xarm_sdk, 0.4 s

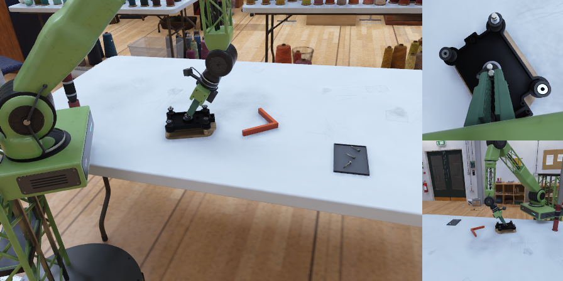R 510 189 57, -45 26 -85, 49 87 1, 8. Base. Camera 382 -969 653, 14 84 -52, 98 -21 -7
arm.set_servo_cartesian([510.3, 188.5, 56.9, 179.6, -31.6, 151.0])
arm.set_gripper_position(65)
base.move(0.0, 0.0, 0.0)

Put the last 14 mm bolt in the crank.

arm.set_servo_cartesian([510.7, 188.1, 51.8, 179.6, -31.6, 151.0])
arm.set_gripper_position(2)
base.move(-0.1, 0.1, 0.0)
